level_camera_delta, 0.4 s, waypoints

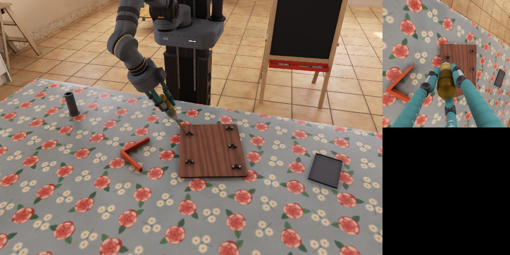R -95 597 913, 39 90 21, 65 -43 63, 36. Base. Camera 766, -1 60 80, 100 1 0

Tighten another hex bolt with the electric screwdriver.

R555474516485500528464 B500500500
